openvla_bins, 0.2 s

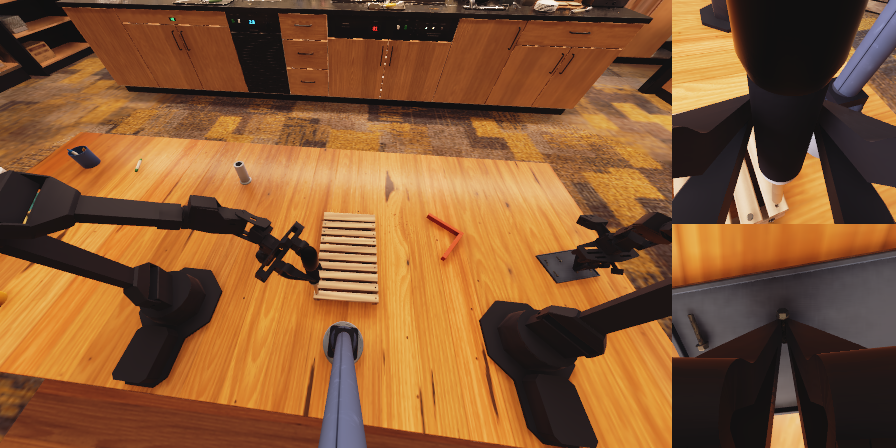R 749 136 697, 1 58 81, -100 5 -3, 2. L -50 111 508, 82 57 5, -46 72 -52, 29. Camera 659, 0 -59 -81

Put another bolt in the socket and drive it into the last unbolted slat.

128 128 128 128 128 128 0 128 128 128 127 127 127 92
